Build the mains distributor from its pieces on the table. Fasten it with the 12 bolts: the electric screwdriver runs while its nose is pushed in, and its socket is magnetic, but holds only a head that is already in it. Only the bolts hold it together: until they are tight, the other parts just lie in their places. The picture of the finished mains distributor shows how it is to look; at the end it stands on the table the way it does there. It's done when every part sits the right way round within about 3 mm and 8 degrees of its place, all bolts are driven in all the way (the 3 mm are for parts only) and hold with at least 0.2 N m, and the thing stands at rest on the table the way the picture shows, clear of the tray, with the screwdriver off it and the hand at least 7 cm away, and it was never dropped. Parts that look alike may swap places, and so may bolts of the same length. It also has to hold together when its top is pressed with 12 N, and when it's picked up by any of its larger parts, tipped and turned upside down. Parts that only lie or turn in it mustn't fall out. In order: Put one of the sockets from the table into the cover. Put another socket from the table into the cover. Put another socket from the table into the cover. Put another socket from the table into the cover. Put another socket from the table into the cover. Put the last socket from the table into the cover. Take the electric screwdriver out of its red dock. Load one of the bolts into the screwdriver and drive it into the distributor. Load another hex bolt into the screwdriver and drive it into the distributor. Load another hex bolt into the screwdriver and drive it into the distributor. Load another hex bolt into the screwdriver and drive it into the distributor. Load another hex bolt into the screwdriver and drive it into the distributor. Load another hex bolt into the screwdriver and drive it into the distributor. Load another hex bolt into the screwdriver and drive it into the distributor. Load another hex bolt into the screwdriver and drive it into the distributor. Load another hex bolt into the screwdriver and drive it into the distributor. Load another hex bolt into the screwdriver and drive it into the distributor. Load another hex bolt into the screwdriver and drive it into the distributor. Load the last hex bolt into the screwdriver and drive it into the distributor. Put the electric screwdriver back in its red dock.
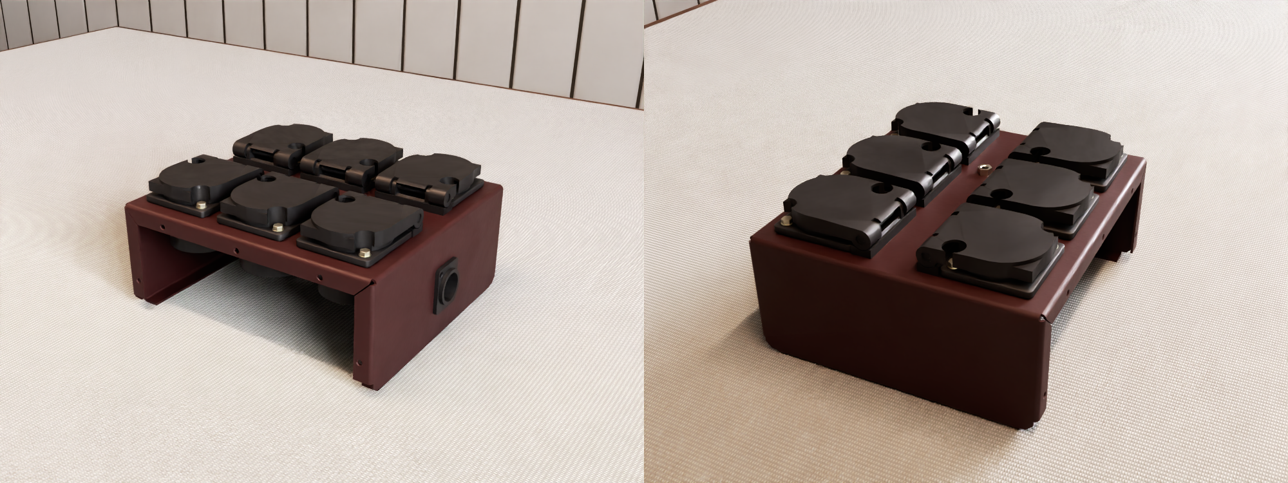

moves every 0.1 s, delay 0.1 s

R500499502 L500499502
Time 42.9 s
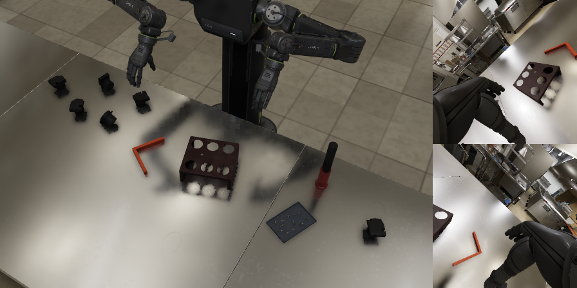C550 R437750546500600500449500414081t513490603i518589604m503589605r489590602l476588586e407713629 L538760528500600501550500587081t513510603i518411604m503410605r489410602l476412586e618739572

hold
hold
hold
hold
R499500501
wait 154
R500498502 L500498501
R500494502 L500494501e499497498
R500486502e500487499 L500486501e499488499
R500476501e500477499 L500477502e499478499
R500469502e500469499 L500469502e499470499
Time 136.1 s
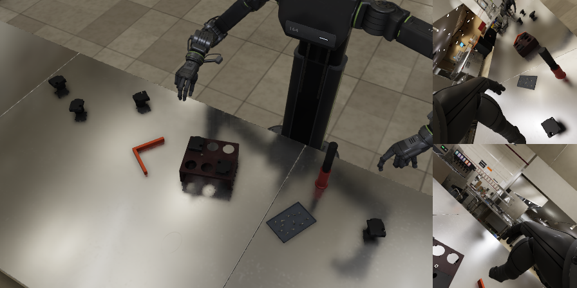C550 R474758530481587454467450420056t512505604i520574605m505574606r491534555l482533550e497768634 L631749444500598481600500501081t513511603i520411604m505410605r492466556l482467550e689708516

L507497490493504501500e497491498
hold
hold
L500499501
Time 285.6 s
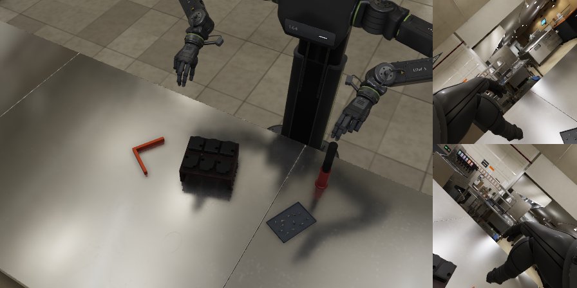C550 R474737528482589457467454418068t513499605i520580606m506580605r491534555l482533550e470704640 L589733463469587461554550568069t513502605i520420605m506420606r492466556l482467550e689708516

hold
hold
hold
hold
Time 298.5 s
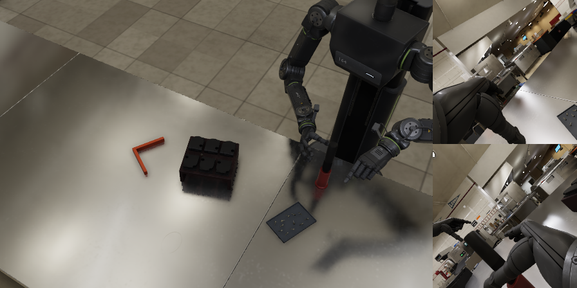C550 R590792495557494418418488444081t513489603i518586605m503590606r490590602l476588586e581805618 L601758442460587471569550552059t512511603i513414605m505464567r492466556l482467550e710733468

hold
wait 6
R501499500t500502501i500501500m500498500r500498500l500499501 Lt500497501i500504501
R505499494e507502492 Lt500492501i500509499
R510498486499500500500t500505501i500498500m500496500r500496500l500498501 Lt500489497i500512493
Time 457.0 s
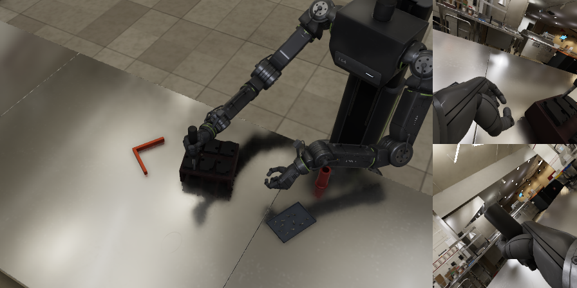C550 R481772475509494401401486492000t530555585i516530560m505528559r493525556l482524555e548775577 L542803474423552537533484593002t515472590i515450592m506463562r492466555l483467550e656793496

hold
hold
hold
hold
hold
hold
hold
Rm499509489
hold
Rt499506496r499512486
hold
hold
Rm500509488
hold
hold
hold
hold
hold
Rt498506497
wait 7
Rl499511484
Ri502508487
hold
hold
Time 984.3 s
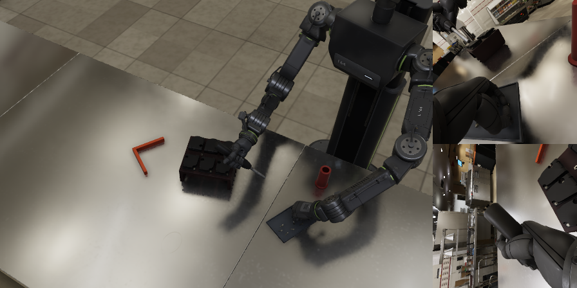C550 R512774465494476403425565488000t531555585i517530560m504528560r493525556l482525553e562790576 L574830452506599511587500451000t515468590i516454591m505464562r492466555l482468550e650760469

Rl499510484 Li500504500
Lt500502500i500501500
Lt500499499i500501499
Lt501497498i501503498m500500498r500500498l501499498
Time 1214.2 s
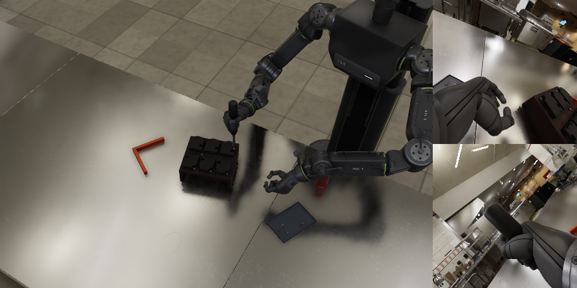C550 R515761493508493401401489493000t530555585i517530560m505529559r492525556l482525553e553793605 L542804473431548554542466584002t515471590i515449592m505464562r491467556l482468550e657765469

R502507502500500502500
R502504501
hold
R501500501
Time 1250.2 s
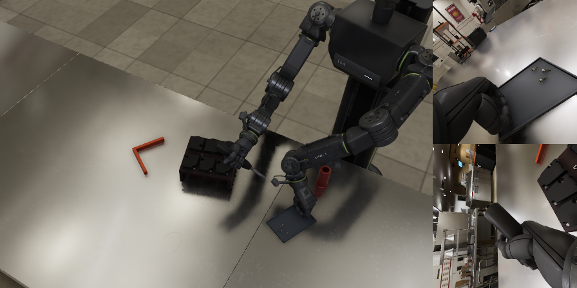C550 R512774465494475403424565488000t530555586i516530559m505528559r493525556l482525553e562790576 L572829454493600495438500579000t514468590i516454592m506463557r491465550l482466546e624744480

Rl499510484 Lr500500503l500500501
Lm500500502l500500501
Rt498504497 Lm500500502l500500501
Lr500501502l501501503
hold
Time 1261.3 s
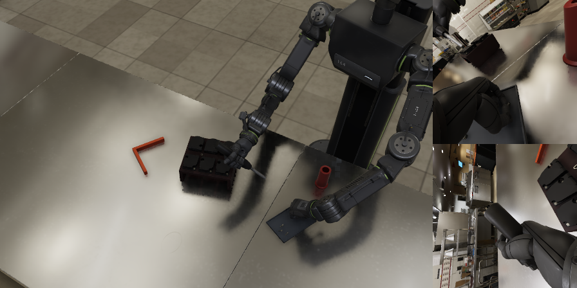C550 R512774465494475403424564488000t530555586i517530559m505528559r493525556l482525553e562790576 L572830454507599511582500443000t515466590i517456591m505464558r492466552l482467547e645761471

L501498502m500499498r500499498
L501496502i500503499
L501494501t500498499r500499498l500500499
L501493501
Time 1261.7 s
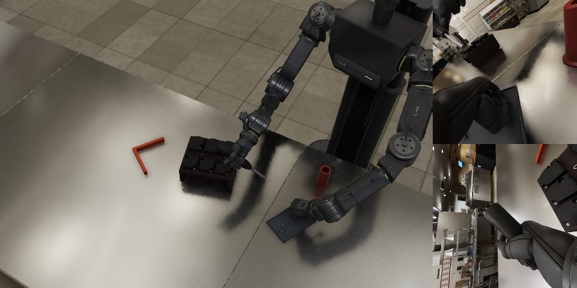C550 R512774465494475403424564488000t530555585i517530559m505528559r493525556l482525553e562790576 L572830454507599511582500443000t515466590i516456591m505463555r492465550l482466545e645761471

L501492501i500502499
Rt498504497 Lr500500501
Lm500500501l501500501
hold
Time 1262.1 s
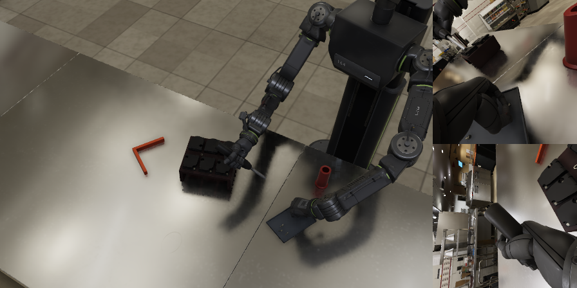C550 R512774465494475403424564488000t530555585i517530559m505528559r493525556l482525553e562790576 L572828454507599511582500443000t515466590i516456592m505463555r492465549l482466545e646760470

hold
Lt500499500
Rr498512487
Rt499503498 Lm500500501
Lt500498499r500501501
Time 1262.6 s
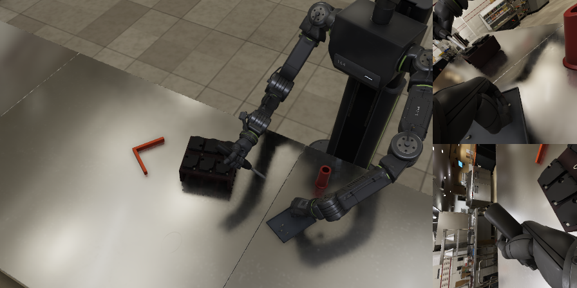C550 R512774465494475403424564488000t530555585i517530559m505528559r492525556l482525553e562790576 L572828454507599511582500443000t515467590i516456592m505463556r492465550l482466545e646760470

Rt499503499
hold
hold
hold
Rr499512487
Rt498504498l500510485
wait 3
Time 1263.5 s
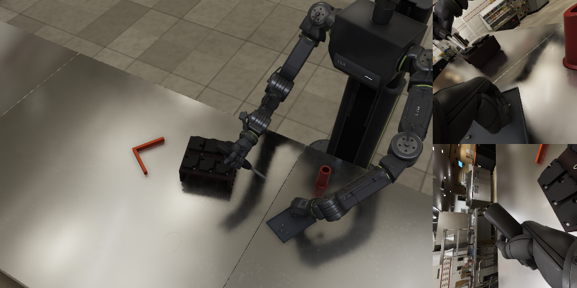C550 R512774465494475403424564488000t530555585i516530559m505528559r493525556l482525553e562790576 L572828454507599511582500443000t514467590i516456592m505463557r492466551l482466546e646760470

hold
hold
hold
hold
Rt498504497
Ri501507486
hold
Rl499510485
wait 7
Ri501507487
Rt498503499
hold
hold
hold
hold
hold
hold
L501494502
L500486503500498500500e504491495
L498483504501493500500
Rt499504497 L496486507502487501500
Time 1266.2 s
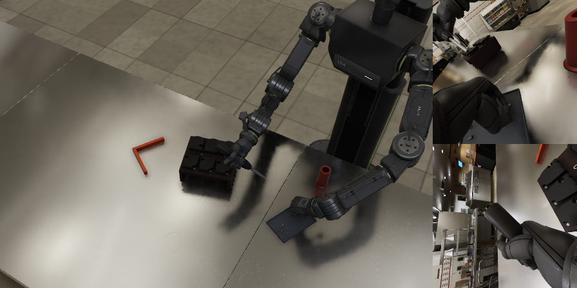C550 R512774465494475403424564488000t530555586i516530559m505528559r493525556l482525553e562790576 L572825454507599511583500444000t514467590i516456592m505463557r492466551l482466546e647759469

L495491508504482501500
L494494509504478501500
Rl499509484 L493494509505477500500
L492494510505476500500
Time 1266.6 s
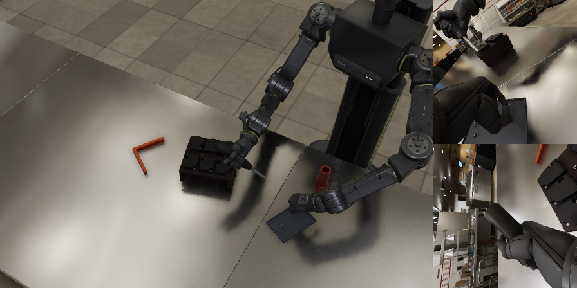C550 R512774465494475403424564488000t530555585i516530559m505528559r493525556l482525553e562790576 L570823456504599516592502462000t514467590i516456592m505463557r492466551l482466546e653756466

L492493510505476501500e510491495
L493493510504476501500
L492493510504477501500
L493494510504477501500
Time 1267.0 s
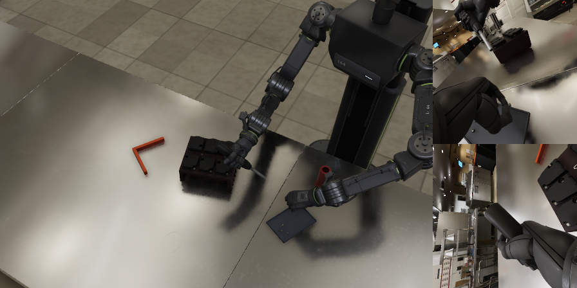C550 R512774465494475403424564488000t530555585i516530559m505528559r493525556l482525553e562790576 L567821459499598521599504489000t514467590i516456592m505463557r492466551l482466546e657753464

Rt498503498 L492494509505477501500
L492495509506476501500
Rl499510484 L493495509506476502500e493477497
L493495509507477502500
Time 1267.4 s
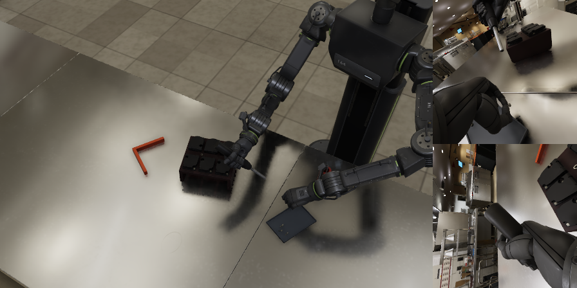C550 R512774465494475403424564488000t530555585i516530559m505528559r493525556l482525553e562790576 L564819462492596525599504516000t514466590i516456592m505463557r492466551l482466546e658748463

L494494508507477503500e490478499
L494494509508478503500t500499500e497493500
L495495509509478503500
Rt499504499 L496495508510478504500
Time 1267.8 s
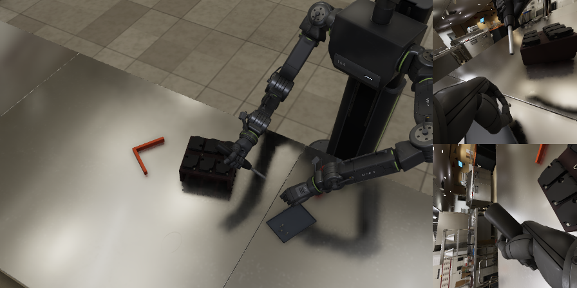C550 R512774465494475403424564488000t530555585i516530559m505528559r493525556l482525553e562790576 L561818465482594530591504541000t514466590i516456592m505463557r492466551l482466546e656741462

L496496507511478504500
L497496505511478505500
Rt498504497 L497497505512479506500
L497498505512480507500i500503498
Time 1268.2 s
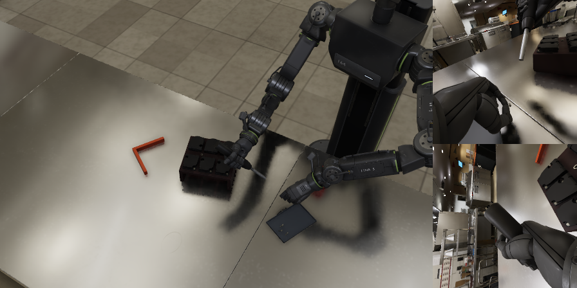C550 R512774465494475403424564488000t530554586i516530559m505528559r493525556l482525553e562790576 L560816467470589535578502563000t514466590i516456592m505463557r492466551l482466546e660748462

Ri502507487 L498500505513480507500
L498500504513481507500
L498501504514482508500
Rl500510484 L498500504514482509500
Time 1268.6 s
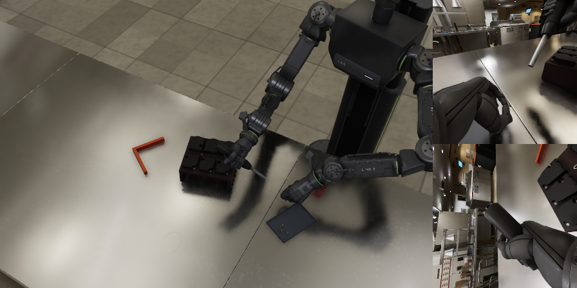C550 R512774465494475403424564488000t530555585i517530559m505528559r493525556l482525553e562790576 L558816468455580539562496579000t514466590i516456591m505463557r492466551l482466546e664757464

L499501504514483510500
L500500504514483510500e509524510
L500501504514484510500
L500500503513485509500
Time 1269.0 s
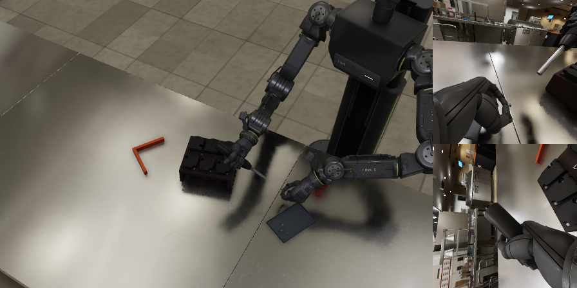C550 R512774465494475403424564488000t530555585i517530559m505528559r493525556l482525553e562790576 L557816469439568541546488588000t514466590i516456591m505463557r492466551l482466546e668765467

L500501503511487508500t500498499
Ri501507487 L500500502508490506500
Rl499510484
L500499502502497502500
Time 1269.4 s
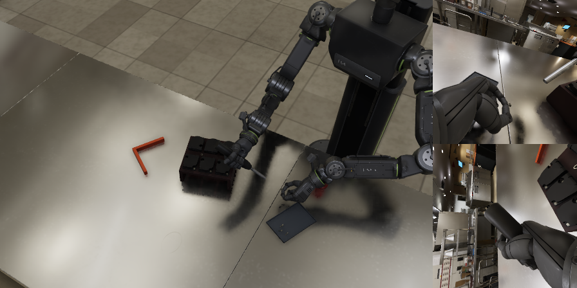C550 R512774465494475403424564488000t530555585i517530559m505528559r493525556l482525553e562790576 L557816469428557539534480592000t514466590i516456591m505463557r492466551l482466546e670772470

hold
hold
hold
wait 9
Lt500499500
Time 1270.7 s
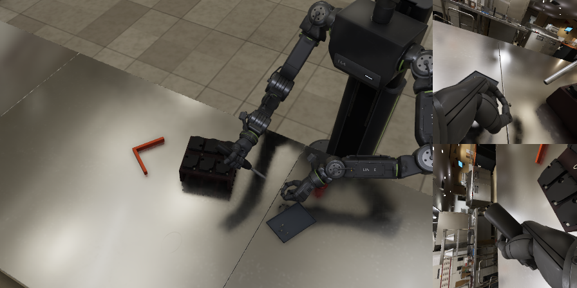C550 R512774465494475403424564488000t530555585i517530559m505528559r493525556l482525553e562790576 L556816470427556539533480592000t514466590i516456591m505463557r492466551l482466546e670773471

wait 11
Rt499504498
hold
hold
hold
hold
hold
hold
hold
hold
hold
Rt498505497
hold
hold
hold
hold
hold
Rr498512487
hold
R501498501500499500500 L499497502
R502497501497497500500 L493492503501498501500
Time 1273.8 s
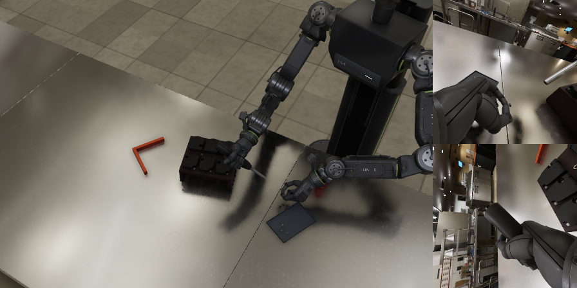C550 R512774465494475403424564488000t530555585i517530559m505528559r492525556l482525553e562790576 L556816470427556539533480592000t514466590i516456591m505463557r492466551l482466546e670773471

R502496502495495501500 L486485505502497501500
R502496503494495501500t498504498 L479480505502495502500
R502497504494495501500 L475477505502496502500e476496501
L477479504501496502500
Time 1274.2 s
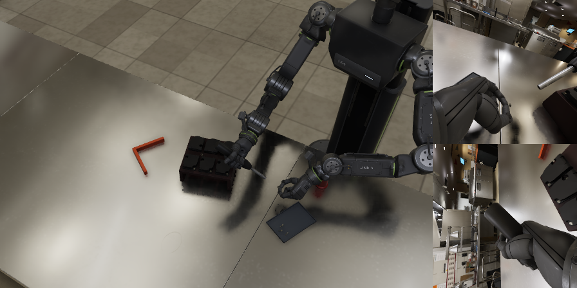C550 R513773465498471404424563482000t530555586i517530559m505528559r492525556l482525553e561790577 L553813470425555538531478593000t514466590i516456591m505463557r492466551l482466546e667774472

R501498502r499512487 L483483504
L490490503
Ri501508488
L499497502
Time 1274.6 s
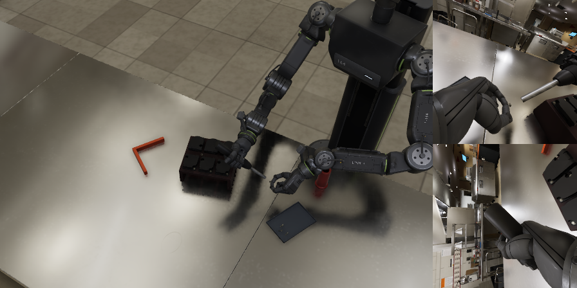C550 R513773466501467406425562478000t530555586i517530559m505528559r492525556l482525553e560790579 L546807471423553536528478593000t514466590i516456591m505463557r492466551l482466546e661772472

Rt498504497 L500498502
hold
hold
hold
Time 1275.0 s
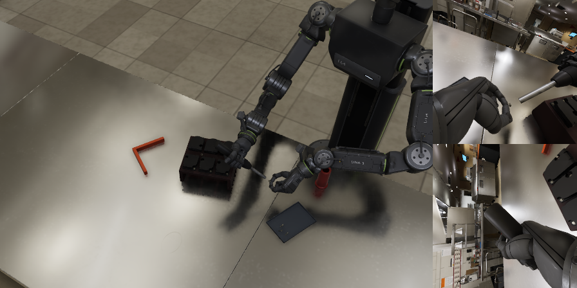C550 R513772466501467406425562478000t530555586i516530559m505529559r493525556l481524553e560790579 L545806472423553536528478593000t514466590i516456591m505463557r492466551l482466546e661772472

hold
hold
Ri501507487
hold
hold
Rt498503499l498509484
hold
hold
hold
Rl499510484
hold
hold
Rl500510484
hold
hold
Ri502507487
hold
hold
Rt499504497
hold
hold
hold
Ri501507487
hold
hold
hold
hold
hold
hold
Rt498503499
hold
hold
Rl499510483
hold
hold
Rt498504498l499510484
hold
hold
hold
Rt498504497
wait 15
Rt499503499
hold
hold
hold
hold
hold
L499498502500501500500
Rt498504497l500510484 L497496503501502501500
L495494503
Rr499512488 L495493503
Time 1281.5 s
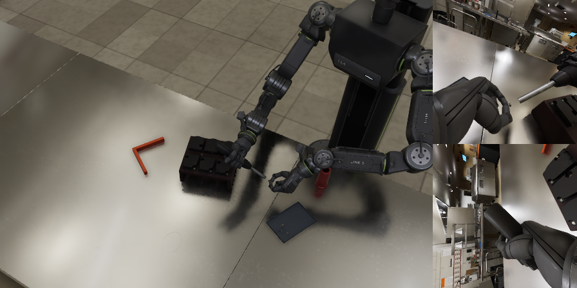C550 R513772466501467406425562478000t530555586i517530559m505528559r493525556l482525553e560790579 L545806472423553536529478593000t514466590i516456591m505463557r492466551l482466546e660772472

L496494502500501500500
L498495502
L499497501
L499498501
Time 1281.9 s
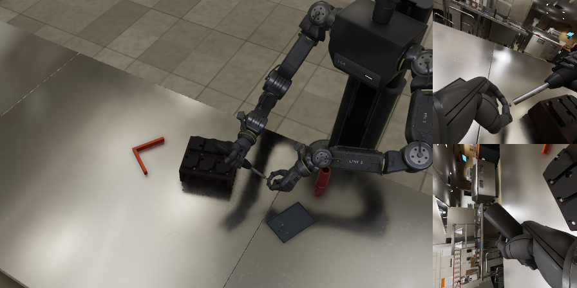C550 R513772466501467406425562478000t530555585i517530559m505529559r493525556l482525553e560790579 L543804473424552538530477592000t514466590i516456591m505463557r492466551l482466546e659771472

Ri501507486
hold
L500499501
hold
hold
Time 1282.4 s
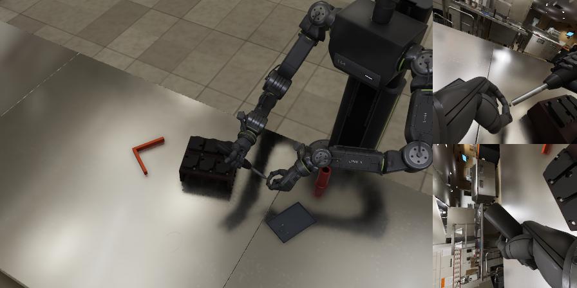C550 R513772466501467406425562478000t530555585i516530559m505528559r493525556l482525553e560790579 L543804473424552538530477592000t514466590i516456591m505463557r492466551l482466546e659771472

hold
Rt498503499l499510485
hold
hold
hold
Ri501507487
Rr498512487
hold
hold
Rt499504497r499512487
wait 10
Rt498503499
hold
hold
Rt498504498
hold
hold
hold
hold
hold
L500498501
Rl499510484 L500497501
hold
L500497502
L499498502
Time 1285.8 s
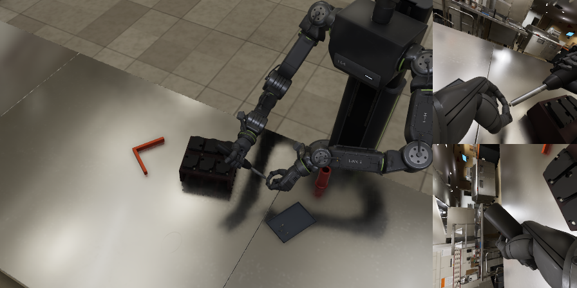C550 R513772466501467406425562478000t530555586i516530559m505528559r493525556l482525553e560790579 L542804473424552538530477592000t514466590i516456591m505463557r492466551l482466546e658771472

Rt498504497 L499498502
L499498501
L499498501
hold
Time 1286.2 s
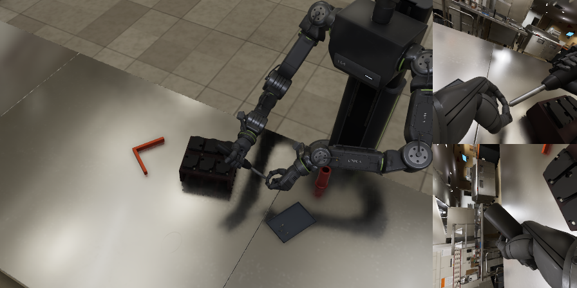C550 R513772466501467406425562478000t530555585i516530559m505528559r493525556l482525553e560790579 L542803473424552538530477592000t514466590i516456591m505463557r492466551l482466546e658771472

Rt499504498
hold
hold
hold
Ri502507487
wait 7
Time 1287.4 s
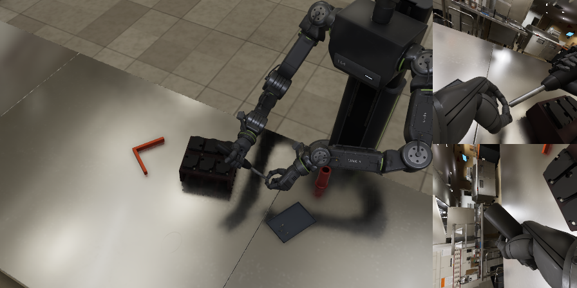C550 R513772466501467406425562478000t530555586i516530559m505529559r492525556l482525553e560790579 L542803473424552538530477592000t514466590i516456592m505463557r492466551l482466546e658771472

hold
Ri501507487
hold
hold
hold
hold
hold
hold
Rm500509490
hold
hold
hold
hold
hold
hold
hold
hold
hold
Rt498504497m500509489
hold
hold
Rt498504498r498512487
hold
hold
hold
hold
Rt498504498
Ri501508488
hold
hold
Rr499512487
hold
Rm499509489
hold
hold
Ri501507487
hold
Rm500509489
hold
hold
hold
hold
hold
hold
hold
Rm500509489
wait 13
Li500501499
Ri502507487 Lt500499500i500501500
Lt500501500i500499500
Lt500502500i500498500
Lt500503500i500497500
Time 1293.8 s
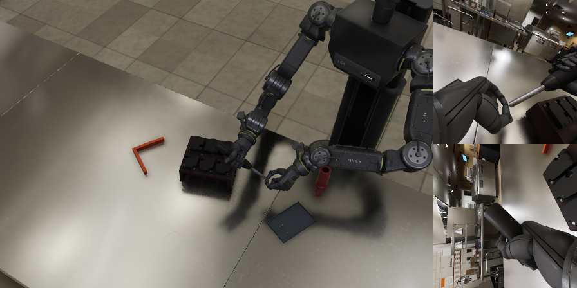C550 R513772466501467406425562478000t530555586i517530559m505529559r493525556l482525553e560790579 L542803473424552538530477592000t514467590i516456592m505463557r492466551l482466546e658771472

Lt500504500i499495500m500500501r500500501l500500501
Lm500500502r500500502l500501502
Rt498503498 Lr500501502l500501503
Lm500500502r500501502l500501502
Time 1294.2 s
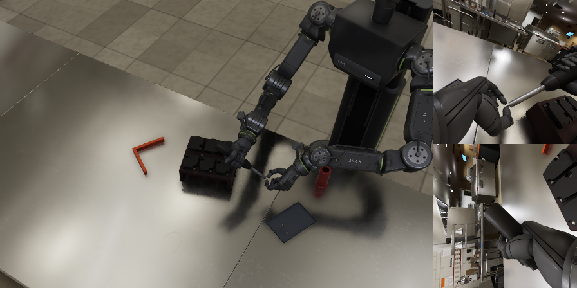C550 R513772466501467406425562478000t530555586i517530559m505529559r493525556l482525553e560790579 L542803473424552538530477592001t514471590i515451592m506463558r492466552l482467547e658771472

Li500499500m500500502r500500502
Ri501507487 Lr500500502l500500501
L502500501m500500502l500500501
R499496501t499504498 L503501500l500500501
R495489502 Ll500500501
R491482505501500502500 Lm500500501
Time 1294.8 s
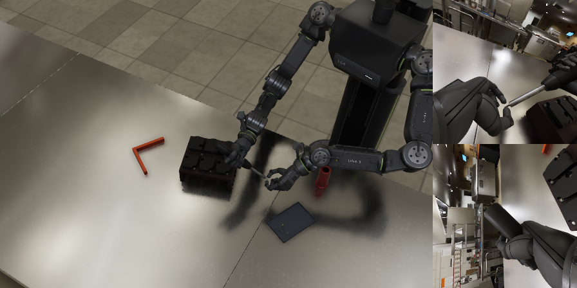C550 R513772466501467406425562478000t530555585i517530559m505529559r493525556l482525553e560790579 L542803473424552538530477592002t514471590i515449592m506463561r492466555l482467549e658771472

R490475513502501506500
R489475522503501511500 L500496502
R488480531504502516500e481499526 L499488504
R486486536505502519500 L496477506e494489495
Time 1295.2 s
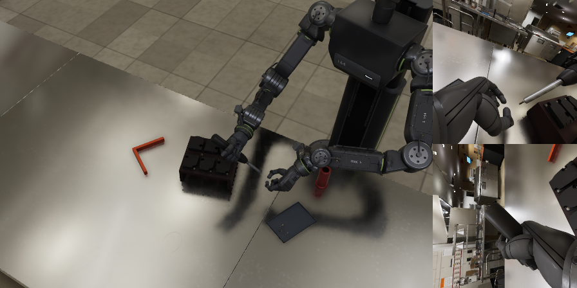C550 R510766469502469405421558479000t530555586i517530559m505529559r493525556l482525553e556788581 L542803472424552538530477592002t514471590i515449592m506463562r492466555l482467550e658771472

R485491539505502522500 L494465507
R484492539505502523500 L493460507
R484493540505502523500 L494464506
R484493540505503523500 L497473505
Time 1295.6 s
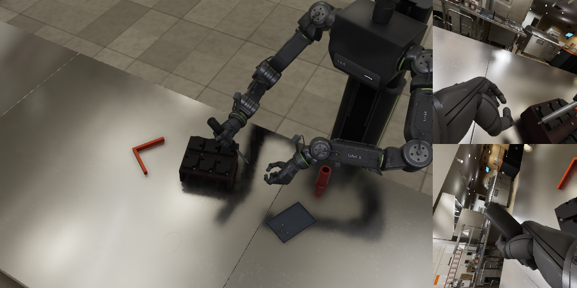C550 R505763481506475403409539484000t530555586i517530559m505529559r493525556l482525553e550788593 L540794474424552538530477593002t514471590i515449592m506463562r492466555l482467550e656767470

R485493540505503523500 L499485503
R486493539505503523500t498504498
R486493539506502523500e489492536
R487494538506502522500
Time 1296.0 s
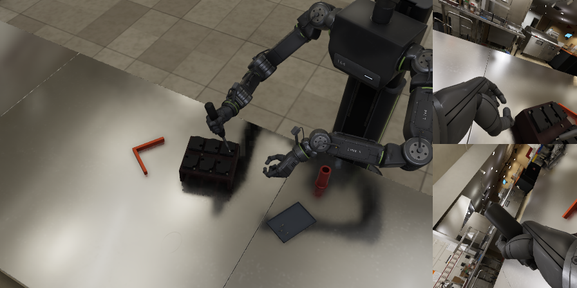C550 R499761494508483402402515489000t530555586i517530559m505529559r493525556l482525553e547788605 L539788475424552538530477592002t514471590i515449592m506463562r492466555l482467550e655764469

R488495536505502520500
R491500530504502517500
R494507521
R497511511501501506500
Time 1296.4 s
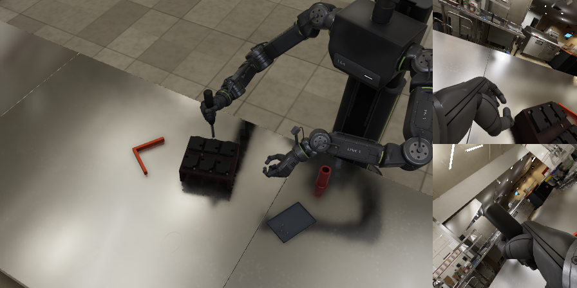C550 R495760506509491401401492492000t530555586i517530559m505529559r493525556l482525553e545786616 L539788475424552538530477592002t514471590i515449592m506463562r492466555l482467550e655764469

R499509505 L501499500
R500505501t498504497
hold
R501500500r499512487
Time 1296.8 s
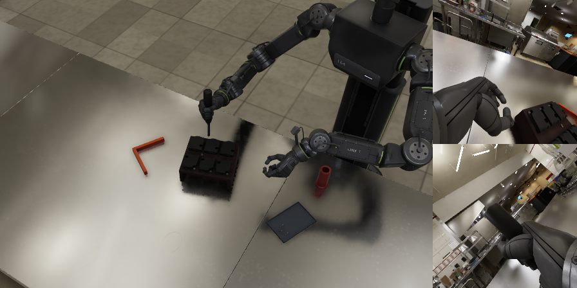C550 R494763509508492401401487493000t530555586i517530559m505529559r493525556l482525553e547788618 L539788475424552538530477592002t514471590i515449592m506463562r492466555l482467550e655764469

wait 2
Rm501509489
hold
Rm500509489
hold
R501499500501500501500
Rl500510484
hold
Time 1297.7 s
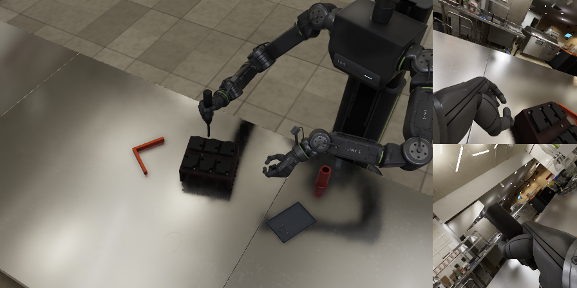C550 R493764509508492401401487493000t530555585i517530559m505529559r493525556l482525553e547788618 L539788475424552538530477592002t514471590i515449592m506463562r492466555l482467550e655764469

R502498501
R502498501
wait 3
Rl499510484
hold
hold
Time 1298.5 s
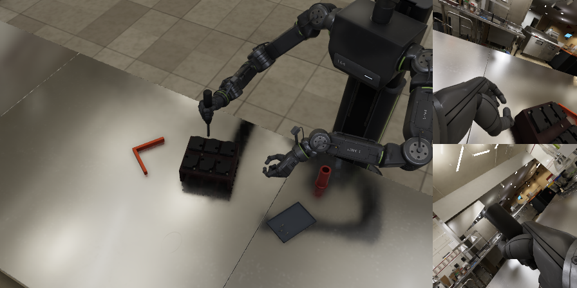C550 R493764509508493401401486493000t530555585i517530559m505529559r493525556l482525553e547788618 L539788475424552538530477592002t514471590i515449592m506463562r492466555l482467550e655764469

hold
hold
Rm499509489
hold
hold
Rr498512487
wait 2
